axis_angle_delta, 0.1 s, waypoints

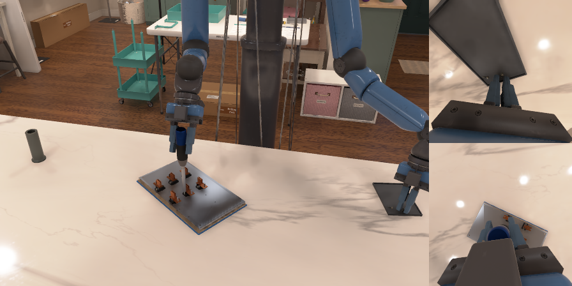R 524 -135 187, 52 1 -85, 0 -100 -2, 35. L 424 493 22, 29 -14 -95, 45 89 0, 9. Camera 1369 166 747, -83 -20 -52, -24 97 0

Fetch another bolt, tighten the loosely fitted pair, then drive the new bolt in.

right position: -0.1 0.2 -0.1; rotation: -0.19 0.97 0.14 0.9; gripper: 0.0
left position: 0.0 0.0 -0.3; rotation: 0.13 -0.09 -0.99 0.8; gripper: 1.0
